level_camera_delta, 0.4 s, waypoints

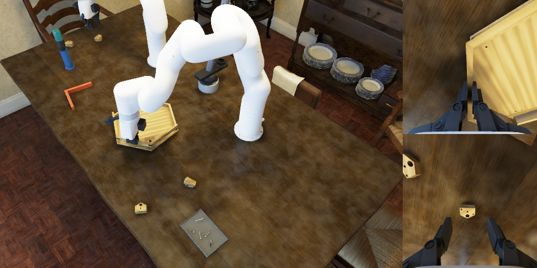R -603 986 1631, 0 100 0, 46 0 89, 62. L -272 1019 825, -4 100 0, 23 1 97, 7. Camera 1084, 0 77 64, 100 0 0

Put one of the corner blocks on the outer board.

R500500500 L498507504498501499493
